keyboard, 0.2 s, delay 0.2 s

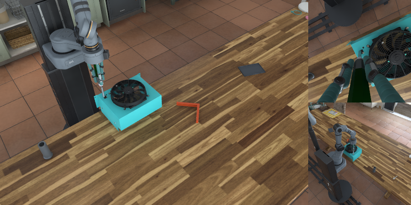R -315 946 1071, 0 100 -1, 58 1 82, 28. Base. Camera 1205, -3 72 69, 100 4 0

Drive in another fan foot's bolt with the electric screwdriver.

> d21 r21 w15 q2 x26
